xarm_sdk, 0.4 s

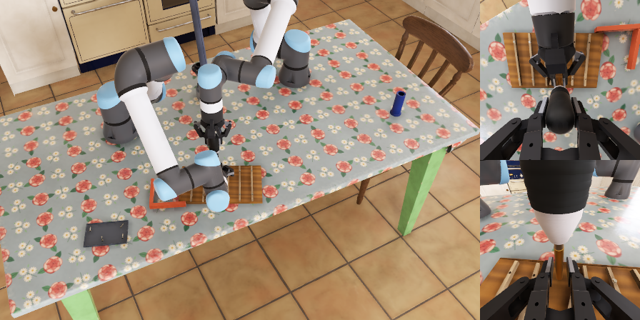R 466 -153 816, -85 32 -41, 35 94 0, 21. L 458 -152 952, 4 -2 -100, -42 -91 0, 35. Camera 1603 -565 2151, -62 28 -73, 42 91 -1
right.set_servo_cartesian([465.7, -153.4, 815.7, 179.6, -65.8, 159.9])
right.set_gripper_position(207)
left.set_servo_cartesian([457.9, -151.8, 952.1, 179.8, -2.6, -24.7])
left.set_gripper_position(352)

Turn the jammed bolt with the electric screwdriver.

right.set_servo_cartesian([462.8, -157.2, 815.2, 179.6, -65.7, 132.4])
left.set_servo_cartesian([458.0, -151.5, 952.1, 179.8, -2.7, -24.7])
left.set_gripper_position(252)
